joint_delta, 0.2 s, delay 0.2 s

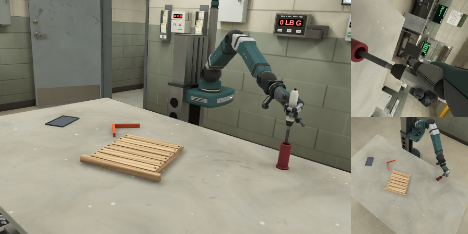R joints 38 46 73 -13 -75, 686 -522 210, 21 -90 -38, 98 22 3, 0, tips 66 96 79, 21 32 70, 5 33 58. Torso joints 508. Base. Camera 977 -1580 501, -57 77 -29, 79 60 6

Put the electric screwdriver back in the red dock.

R500534510458502500t498500502i500503493m500505496 B500500500
